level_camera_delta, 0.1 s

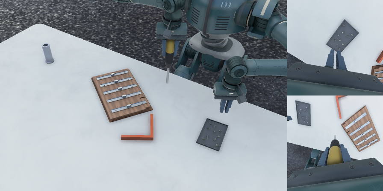R 108 643 938, 0 100 1, -100 0 4, 33. L 325 806 781, 0 100 -1, -100 0 4, 9. Base. Camera 1692, 0 68 73, 100 -1 0

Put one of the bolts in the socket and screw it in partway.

R500499500500500500468 L500500500500500500501 B502508498
